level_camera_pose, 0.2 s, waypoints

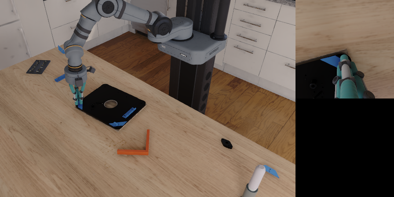R -355 856 1008, -10 99 -1, -99 -10 10, 10. Base. Camera 1651, 0 64 77, 100 0 0
R411714502490599499401490510010 B500500500

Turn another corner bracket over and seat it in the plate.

R412715502491600500401491510007
